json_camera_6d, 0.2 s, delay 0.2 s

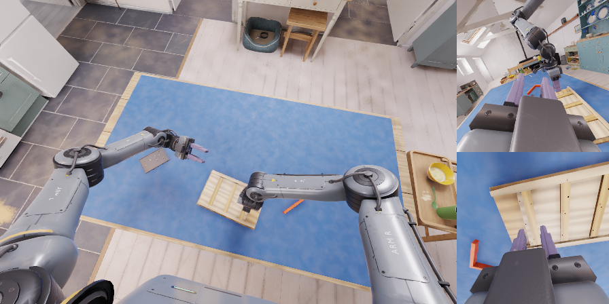R 89 244 820, 0 36 93, -92 -36 14, 31. L -107 16 721, 87 37 -33, -33 93 17, 36. Base. Camera 934, 0 -36 -93
{"right": {"position": [0.089, 0.244, 0.820], "rotation": [-0.388, 0.859, -0.333, -0.922, -0.362, 0.139], "gripper": 0.031}, "left": {"position": [-0.107, 0.016, 0.721], "rotation": [-0.372, 0.041, -0.927, -0.326, 0.930, 0.172], "gripper": 0.036}, "base": [0.000, 0.000, 0.000]}

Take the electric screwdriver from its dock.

{"right": {"position": [0.089, 0.244, 0.820], "rotation": [-0.388, 0.859, -0.334, -0.922, -0.362, 0.139], "gripper": 0.031}, "left": {"position": [-0.107, 0.016, 0.721], "rotation": [-0.372, 0.041, -0.927, -0.325, 0.930, 0.171], "gripper": 0.036}, "base": [-0.006, -0.019, 0.000]}
